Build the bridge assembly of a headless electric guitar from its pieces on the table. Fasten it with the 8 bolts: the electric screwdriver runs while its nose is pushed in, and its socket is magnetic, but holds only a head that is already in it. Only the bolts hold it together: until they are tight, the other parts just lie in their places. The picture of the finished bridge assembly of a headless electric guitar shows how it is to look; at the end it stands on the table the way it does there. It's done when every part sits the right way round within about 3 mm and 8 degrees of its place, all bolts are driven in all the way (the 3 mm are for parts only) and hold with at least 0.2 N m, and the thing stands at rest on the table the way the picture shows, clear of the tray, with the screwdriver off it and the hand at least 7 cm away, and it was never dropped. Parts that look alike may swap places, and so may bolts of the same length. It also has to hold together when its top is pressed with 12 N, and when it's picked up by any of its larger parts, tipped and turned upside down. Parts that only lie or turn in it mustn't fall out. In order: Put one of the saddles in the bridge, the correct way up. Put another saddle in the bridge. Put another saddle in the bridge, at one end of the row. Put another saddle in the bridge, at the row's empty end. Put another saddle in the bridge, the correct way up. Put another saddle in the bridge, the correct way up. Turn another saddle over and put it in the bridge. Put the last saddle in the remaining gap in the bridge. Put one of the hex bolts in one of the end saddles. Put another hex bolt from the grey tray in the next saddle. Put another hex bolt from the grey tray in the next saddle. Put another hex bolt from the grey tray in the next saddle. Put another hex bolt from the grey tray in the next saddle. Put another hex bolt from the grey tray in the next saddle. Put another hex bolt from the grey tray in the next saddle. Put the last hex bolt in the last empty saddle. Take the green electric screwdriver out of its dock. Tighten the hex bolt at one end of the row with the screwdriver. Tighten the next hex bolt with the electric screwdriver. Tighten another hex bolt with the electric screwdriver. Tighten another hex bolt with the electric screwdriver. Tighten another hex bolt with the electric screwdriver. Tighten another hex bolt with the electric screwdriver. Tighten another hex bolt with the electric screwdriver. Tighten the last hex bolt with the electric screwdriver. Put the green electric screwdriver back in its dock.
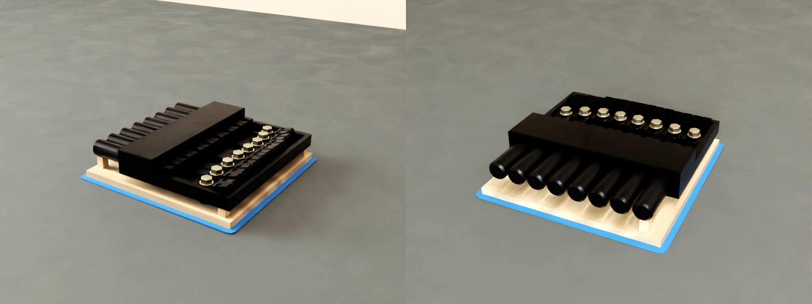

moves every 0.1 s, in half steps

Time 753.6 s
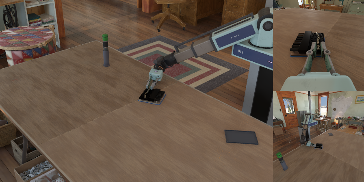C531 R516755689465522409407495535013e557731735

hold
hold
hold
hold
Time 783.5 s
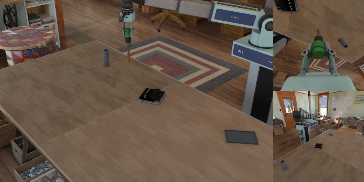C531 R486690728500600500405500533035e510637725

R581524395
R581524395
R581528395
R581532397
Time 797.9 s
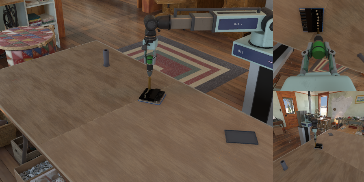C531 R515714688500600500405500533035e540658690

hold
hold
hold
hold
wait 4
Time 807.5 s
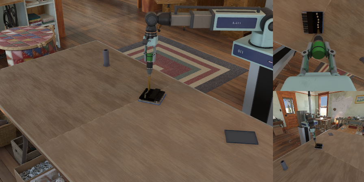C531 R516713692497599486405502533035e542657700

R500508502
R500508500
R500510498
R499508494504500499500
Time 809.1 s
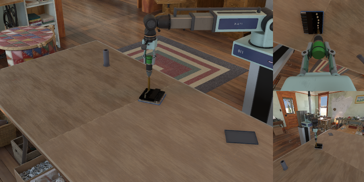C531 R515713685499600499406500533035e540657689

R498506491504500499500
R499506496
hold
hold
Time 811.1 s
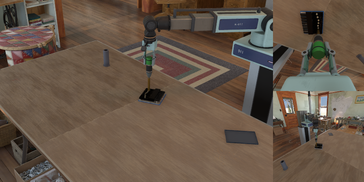C531 R515714684499600500406499533035e540658687

hold
hold
hold
hold
hold
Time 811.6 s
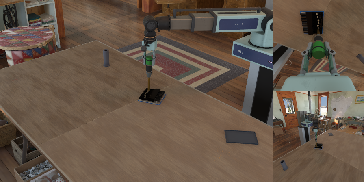C531 R515714684499600500406499533035e540658687

hold
hold
hold
hold
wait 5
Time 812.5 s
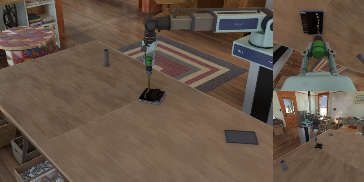C531 R515714684499600500406499533035e540658687

hold
hold
hold
hold
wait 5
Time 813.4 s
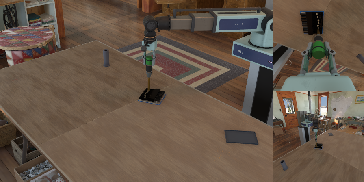C531 R515714684499600500406499533035e540658687

hold
hold
hold
hold
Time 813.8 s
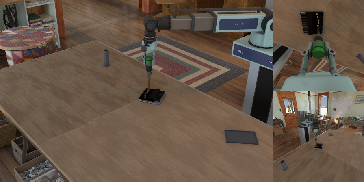C531 R515714684499600500406499533035e540658687

hold
hold
hold
hold
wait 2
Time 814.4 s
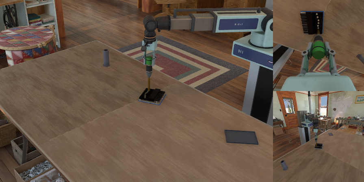C531 R515714684499600500406499533035e540658687

hold
hold
hold
hold
hold
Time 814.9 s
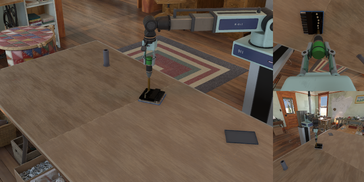C531 R515714684499600500406499533035e540658687

hold
hold
hold
hold
hold
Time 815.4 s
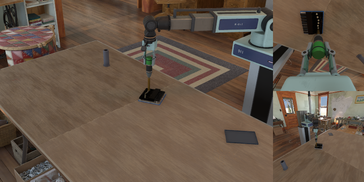C531 R515714684499600500406499533035e540658687

hold
hold
hold
hold
hold
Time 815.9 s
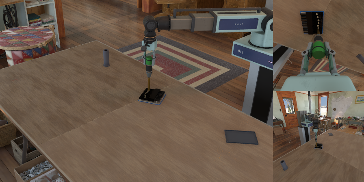C531 R515714684499600500406499533035e540658687

hold
hold
hold
hold
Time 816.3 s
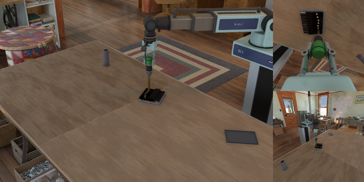C531 R515714684499600500406499533035e540658687

hold
R500502500
R500494500
R500484500
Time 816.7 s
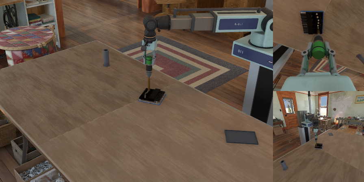C531 R515714684499600500406499533035e540658687

R500476498
R501472496
R500476492
R496488489
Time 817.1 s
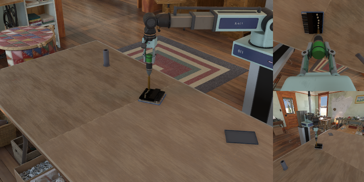C531 R515710684500600500406499533035e540655687

R494496488
R496498491
hold
hold
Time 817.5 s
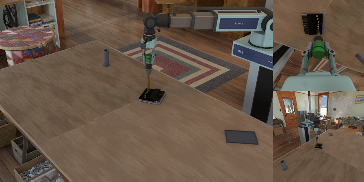C531 R514710682500600500406500533035e539654685

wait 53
R500498498
R499500494
R497500493
R497502493
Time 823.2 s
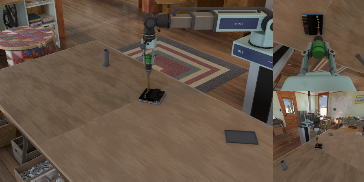C531 R514710681500600500406500533035e539654685

hold
R498502498
R500502498
R500504500
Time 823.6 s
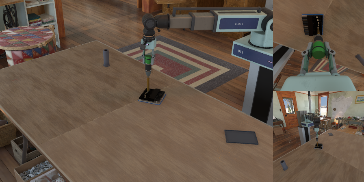C531 R513711681500600500406500533035e538655684

R500504500
R500506500
R500506500
R500510500
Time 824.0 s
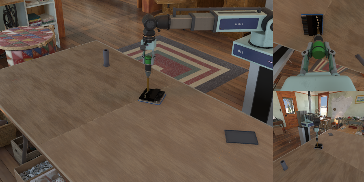C531 R513711681499600501406499533035e539656684

R500512500
R500512500
R500512500
hold
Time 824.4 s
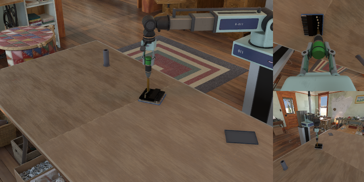C531 R513713681499600501406499533035e538657684

R500508500500500500500
hold
R500508500
hold
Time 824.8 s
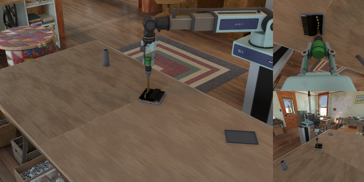C531 R513713681499600501406499533035e538657684

hold
hold
R500508500
hold
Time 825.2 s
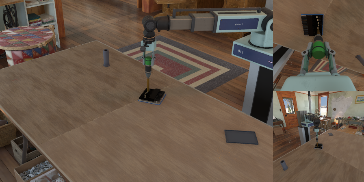C531 R513713681499600501406499533035e538657684

hold
hold
R500508500
hold
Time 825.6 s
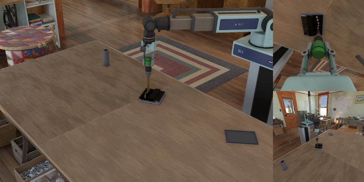C531 R513713681499600501406499533035e538657684

R500508500
hold
R500508500
hold
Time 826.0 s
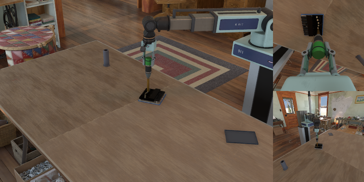C531 R513713681499600501406499533035e538657684

R500508500
hold
R500508500
hold
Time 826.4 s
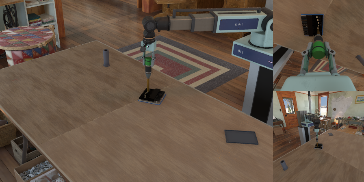C531 R513714681499600501406499533035e538658684

R500508500
hold
hold
hold
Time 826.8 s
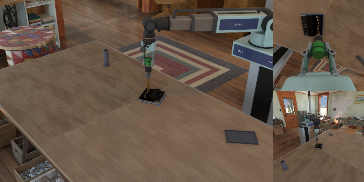C531 R513714681499600501406499533035e539658684

hold
hold
hold
hold
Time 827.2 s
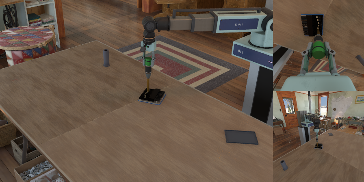C531 R513714681499600501406499533035e538658684

hold
hold
hold
hold
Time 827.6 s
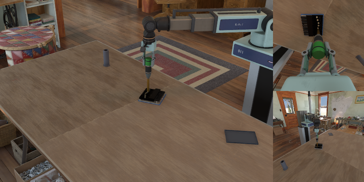C531 R513714681499600501406499533035e538658684

hold
hold
hold
hold
hold
